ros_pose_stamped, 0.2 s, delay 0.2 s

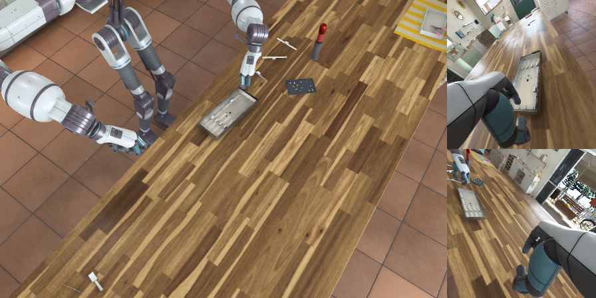R 558 -581 284, 1 0 -100, 86 51 0, 17, tips 25 32 133, 26 85 135, 9 55 93. L 635 118 75, -1 0 -100, -39 92 0, 17, tips 24 -32 133, 26 -85 136, 8 -54 93. Base. Camera 1247 -948 1469, -29 42 -86, 82 57 0
right_pose: {position: {x: 0.5582, y: -0.5811, z: 0.2835}, orientation: {x: 0.497, y: 0.868, z: 0.002, w: 0.002}}
right_gripper: {position: 0.0173}
right_thumb: {thumb_x: 0.0245, thumb_y: 0.0320, thumb_z: 0.1330}
right_index: {index_x: 0.0258, index_y: 0.0846, index_z: 0.1348}
right_middle: {middle_x: 0.0087, middle_y: 0.0548, middle_z: 0.0926}
left_pose: {position: {x: 0.6346, y: 0.1181, z: 0.0750}, orientation: {x: 0.200, y: -0.980, z: 0.001, w: 0.004}}
left_gripper: {position: 0.0172}
left_thumb: {thumb_x: 0.0239, thumb_y: -0.0320, thumb_z: 0.1334}
left_index: {index_x: 0.0256, index_y: -0.0851, index_z: 0.1356}
left_middle: {middle_x: 0.0085, middle_y: -0.0541, middle_z: 0.0929}
base: {forward: 0.0000, left: 0.0000, turn_left: 0.000}

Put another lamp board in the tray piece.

right_pose: {position: {x: 0.5581, y: -0.5812, z: 0.2833}, orientation: {x: 0.497, y: 0.868, z: 0.001, w: 0.002}}
right_thumb: {thumb_x: 0.0245, thumb_y: 0.0318, thumb_z: 0.1330}
right_index: {index_x: 0.0258, index_y: 0.0848, index_z: 0.1349}
right_middle: {middle_x: 0.0088, middle_y: 0.0539, middle_z: 0.0929}
left_pose: {position: {x: 0.6359, y: 0.2153, z: 0.0748}, orientation: {x: 0.339, y: -0.941, z: 0.001, w: 0.000}}
left_gripper: {position: 0.0175}
left_thumb: {thumb_x: 0.0238, thumb_y: -0.0318, thumb_z: 0.1334}
left_index: {index_x: 0.0250, index_y: -0.0847, index_z: 0.1353}
left_middle: {middle_x: 0.0085, middle_y: -0.0541, middle_z: 0.0931}
